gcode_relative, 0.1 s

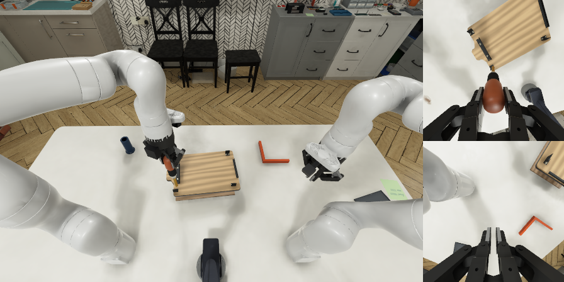R 223 -331 1034, 0 1 -100, 84 55 0, 8. L 262 136 1063, 0 -1 -100, -40 -91 1, 34. Camera -84 -1 1581, 63 -1 -77, -1 -100 0

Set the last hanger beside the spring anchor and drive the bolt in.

T1 G91 G1 X0.0 Y-21.9 Z-8.1 A0.1 B0.1 C1.1 S9.1
T2 G91 G1 X0.0 Y0.0 Z0.0 A0.0 B0.0 C0.0 S0.3
